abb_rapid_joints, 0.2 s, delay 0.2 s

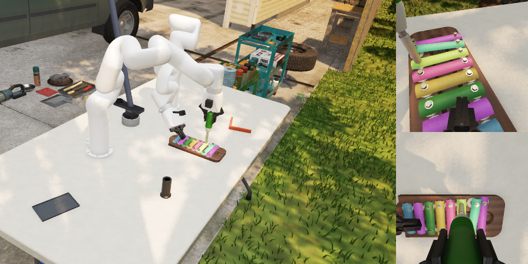R joints 14 19 32 106 -10 57 -42, 456 46 175, 1 4 -100, 100 4 1, 35. L joints 40 11 24 152 -122 48 159, 331 -3 49, 78 -26 -56, -31 -95 1, 0. Camera 1058 -1475 1010, -35 80 -49, 88 46 12
T_ROB_R: MoveAbsJ [14.0,18.6,32.2,105.8,-9.9,57.1,-42.4], vmax, fine, tool0;
T_ROB_R: g_MoveTo 35.5;
T_ROB_L: MoveAbsJ [40.2,10.9,23.9,151.7,-121.8,47.7,158.7], vmax, fine, tool0;
T_ROB_L: g_MoveTo 0.0;

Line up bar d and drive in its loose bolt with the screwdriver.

T_ROB_R: MoveAbsJ [13.9,18.7,32.2,106.5,-9.8,56.2,-42.5], vmax, fine, tool0;
T_ROB_R: g_MoveTo 25.6;
T_ROB_L: MoveAbsJ [40.1,11.5,23.7,151.8,-121.9,47.6,158.7], vmax, fine, tool0;
T_ROB_L: g_MoveTo 0.7;
